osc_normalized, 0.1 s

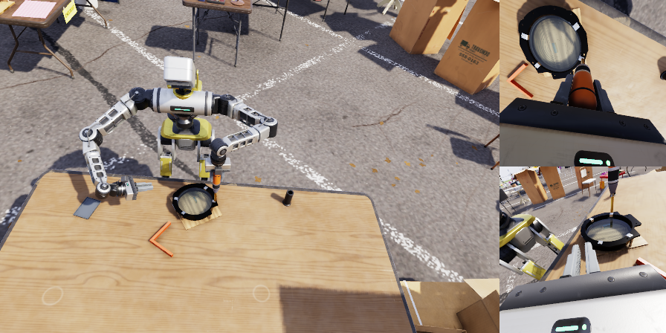R 438 -130 146, -40 87 -30, 91 42 0, 11. L 444 185 231, -1 0 -100, -10 99 0, 37. Base. Camera 1431 153 1396, -67 12 -73, 5 99 12

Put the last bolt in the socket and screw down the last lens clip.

[0.000, 0.000, 0.000, 0.000, 0.000, 0.000, 0.81, 0.000, 0.000, -0.008, 0.000, 0.000, 0.000, 0.52, 0.000, 0.000, 0.000]
